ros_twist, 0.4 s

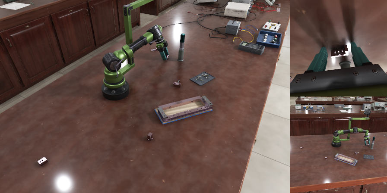R 67 542 777, 38 8 -92, -21 98 0, 62. Camera 727 -774 1572, -42 65 -63, 85 53 -2

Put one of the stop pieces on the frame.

twist: {linear: {x: 0.000, y: 0.000, z: 0.000}, angular: {x: 0.00, y: 0.00, z: 0.00}}
gripper: {position: 0.035}
